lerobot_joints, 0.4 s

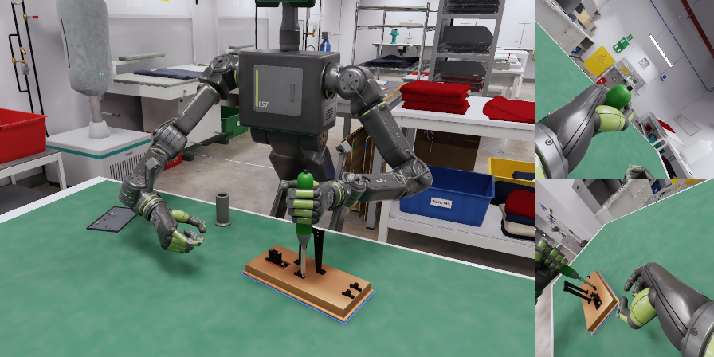R joints 52 12 -49 49 109 -56 4, 565 52 89, -47 81 -35, 88 44 -16, 4, tips 18 33 106, 18 62 108, 7 43 74, -10 40 66, -22 39 60. L joints 8 40 -15 108 -19 -8 146, 562 224 227, 59 -80 6, -79 -60 -12, 0, tips 36 -63 103, 20 -36 71, 6 -35 70, -9 -30 65, -22 -29 64. Torso joints 389. Base. Camera 1270 567 562, -83 -42 -36, -46 89 1
{"right_j1.pos": 51.5, "right_j2.pos": 11.7, "right_j3.pos": -48.9, "right_j4.pos": 48.6, "right_j5.pos": 109.4, "right_j6.pos": -56.1, "right_j7.pos": 3.5, "right_grip.pos": 5, "right_thumb_x.pos": 17.6, "right_thumb_y.pos": 33.0, "right_thumb_z.pos": 106.5, "right_index_x.pos": 18.0, "right_index_y.pos": 61.5, "right_index_z.pos": 108.0, "right_middle_x.pos": 6.6, "right_middle_y.pos": 43.5, "right_middle_z.pos": 73.8, "right_ring_x.pos": -10.0, "right_ring_y.pos": 39.8, "right_ring_z.pos": 65.9, "right_little_x.pos": -21.7, "right_little_y.pos": 39.0, "right_little_z.pos": 59.8, "left_j1.pos": 7.7, "left_j2.pos": 40.2, "left_j3.pos": -15.4, "left_j4.pos": 107.9, "left_j5.pos": -19.3, "left_j6.pos": -8.1, "left_j7.pos": 145.9, "left_grip.pos": 0, "left_thumb_x.pos": 35.5, "left_thumb_y.pos": -63.0, "left_thumb_z.pos": 102.9, "left_index_x.pos": 19.9, "left_index_y.pos": -35.9, "left_index_z.pos": 70.5, "left_middle_x.pos": 6.0, "left_middle_y.pos": -34.7, "left_middle_z.pos": 70.1, "left_ring_x.pos": -9.1, "left_ring_y.pos": -30.2, "left_ring_z.pos": 65.1, "left_little_x.pos": -21.6, "left_little_y.pos": -29.0, "left_little_z.pos": 63.9, "t1.pos": 389.1, "forward.pos": 0.0, "left.pos": 0.0, "turn_left.pos": 0.0}

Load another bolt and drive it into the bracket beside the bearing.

{"right_j1.pos": 51.5, "right_j2.pos": 11.7, "right_j3.pos": -48.9, "right_j4.pos": 48.7, "right_j5.pos": 109.4, "right_j6.pos": -56.1, "right_j7.pos": 3.5, "right_grip.pos": 5, "right_thumb_x.pos": 17.6, "right_thumb_y.pos": 33.1, "right_thumb_z.pos": 106.5, "right_index_x.pos": 18.0, "right_index_y.pos": 61.5, "right_index_z.pos": 108.0, "right_middle_x.pos": 6.6, "right_middle_y.pos": 43.5, "right_middle_z.pos": 73.7, "right_ring_x.pos": -10.0, "right_ring_y.pos": 39.6, "right_ring_z.pos": 65.9, "right_little_x.pos": -21.6, "right_little_y.pos": 39.0, "right_little_z.pos": 59.9, "left_j1.pos": 7.8, "left_j2.pos": 40.4, "left_j3.pos": -15.7, "left_j4.pos": 107.6, "left_j5.pos": -19.3, "left_j6.pos": -8.1, "left_j7.pos": 145.7, "left_grip.pos": 0, "left_thumb_x.pos": 34.3, "left_thumb_y.pos": -65.5, "left_thumb_z.pos": 101.2, "left_index_x.pos": 20.9, "left_index_y.pos": -43.9, "left_index_z.pos": 55.6, "left_middle_x.pos": 6.4, "left_middle_y.pos": -44.6, "left_middle_z.pos": 56.1, "left_ring_x.pos": -10.7, "left_ring_y.pos": -44.0, "left_ring_z.pos": 54.8, "left_little_x.pos": -22.2, "left_little_y.pos": -39.2, "left_little_z.pos": 48.0, "t1.pos": 389.1, "forward.pos": 0.0, "left.pos": -0.1, "turn_left.pos": 0.0}
